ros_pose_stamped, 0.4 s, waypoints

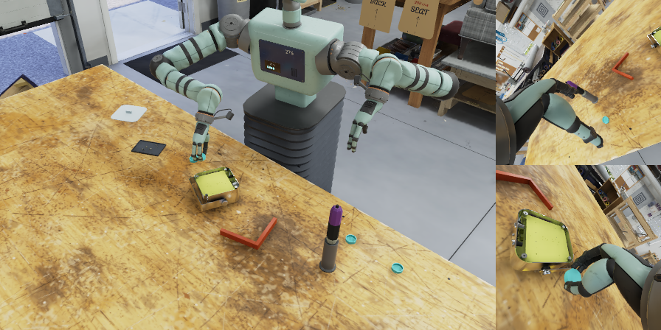R 480 -87 104, 0 -3 -100, 98 18 -1, 25, tips 13 20 104, 20 56 105, 5 59 105. L 378 414 307, 0 0 -100, -100 0 0, 81, tips 13 10 103, 18 -89 104, 3 -89 105. Base. Camera 1424 748 1026, -65 -45 -61, -56 83 0
right_pose: {position: {x: 0.4796, y: -0.0872, z: 0.1036}, orientation: {x: 0.641, y: 0.768, z: -0.011, w: 0.008}}
right_gripper: {position: 0.0251}
right_thumb: {thumb_x: 0.0129, thumb_y: 0.0197, thumb_z: 0.1042}
right_index: {index_x: 0.0198, index_y: 0.0560, index_z: 0.1054}
right_middle: {middle_x: 0.0053, middle_y: 0.0586, middle_z: 0.1052}
left_pose: {position: {x: 0.3783, y: 0.4145, z: 0.3070}, orientation: {x: 0.708, y: -0.706, z: -0.001, w: 0.002}}
left_gripper: {position: 0.0806}
left_thumb: {thumb_x: 0.0127, thumb_y: 0.0103, thumb_z: 0.1033}
left_index: {index_x: 0.0178, index_y: -0.0890, index_z: 0.1043}
left_middle: {middle_x: 0.0035, middle_y: -0.0895, middle_z: 0.1053}
base: {forward: 0.0000, left: 0.0000, turn_left: 0.000}

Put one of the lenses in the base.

right_pose: {position: {x: 0.5147, y: -0.0467, z: 0.1072}, orientation: {x: 0.747, y: 0.665, z: -0.007, w: 0.012}}
right_gripper: {position: 0.0104}
right_thumb: {thumb_x: 0.0139, thumb_y: 0.0314, thumb_z: 0.1024}
right_index: {index_x: 0.0191, index_y: 0.0514, index_z: 0.1040}
right_middle: {middle_x: 0.0052, middle_y: 0.0534, middle_z: 0.1038}
left_pose: {position: {x: 0.3784, y: 0.4147, z: 0.3068}, orientation: {x: 0.708, y: -0.706, z: 0.000, w: 0.002}}
base: {forward: 0.0000, left: 0.0002, turn_left: 0.000}
